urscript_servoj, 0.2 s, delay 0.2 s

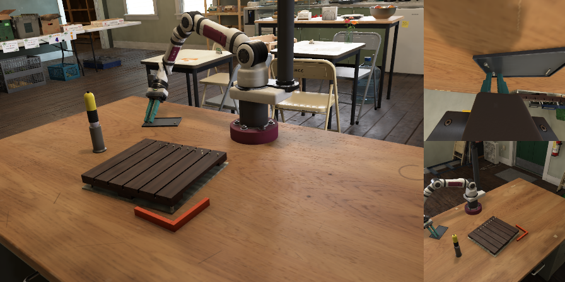R joints 98 65 75 21 81 17, 100 -439 20, 68 18 -71, -25 97 0, 12. Camera 1049 673 506, -71 -59 -38, -62 78 -7
servoj([1.7050, 1.1372, 1.3100, 0.3740, 1.4079, 0.2904])
rq_move(216)

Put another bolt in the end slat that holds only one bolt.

servoj([1.7056, 1.1500, 1.2989, 0.3748, 1.4065, 0.2891])
